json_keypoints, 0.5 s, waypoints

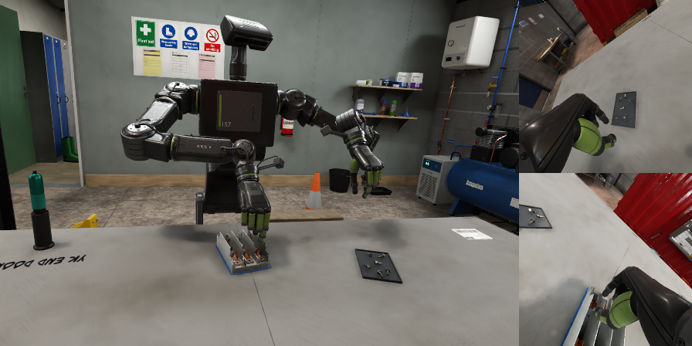R 506 3 79, 0 1 -100, 99 14 0, 12, tips 15 28 124, 15 65 125, 6 44 73, -10 40 66, -22 39 60. L 455 316 174, 0 -1 -100, -97 -25 0, 11, tips 15 -28 125, 15 -65 126, 6 -44 74, -10 -40 65, -22 -39 59. Base. Camera 1237 -176 441, -94 22 -25, 21 98 6
{"right": {"points": [506.3, 1.0, 198.7, 489.9, 0.3, 78.8, 521.6, 4.7, 78.7], "thumb": [15.0, 27.8, 124.3], "index": [14.9, 65.5, 125.4], "middle": [6.5, 44.0, 73.3], "ring": [-9.5, 40.2, 65.9], "little": [-21.6, 39.5, 59.7]}, "left": {"points": [454.4, 316.7, 294.2, 439.3, 312.2, 174.2, 469.7, 320.0, 174.2], "thumb": [15.4, -28.0, 124.6], "index": [15.0, -65.3, 125.5], "middle": [6.2, -43.6, 74.2], "ring": [-9.5, -40.2, 65.5], "little": [-21.6, -39.2, 59.0]}, "base": [0.0, 0.0, 0.000]}

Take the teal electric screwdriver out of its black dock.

{"right": {"points": [506.8, 0.8, 202.1, 485.6, -0.9, 82.1, 526.7, 4.9, 82.0], "thumb": [15.0, 18.8, 126.3], "index": [14.9, 77.4, 127.4], "middle": [5.5, 43.9, 84.9], "ring": [-9.5, 39.2, 71.0], "little": [-20.6, 38.5, 60.7]}, "left": {"points": [454.5, 316.5, 294.2, 439.3, 312.1, 174.3, 469.7, 319.9, 174.2], "thumb": [15.4, -27.7, 124.7], "index": [14.9, -65.8, 125.5], "middle": [6.1, -43.7, 74.4], "ring": [-9.5, -40.3, 65.5], "little": [-21.5, -39.2, 59.1]}, "base": [-0.1, 0.2, 0.000]}
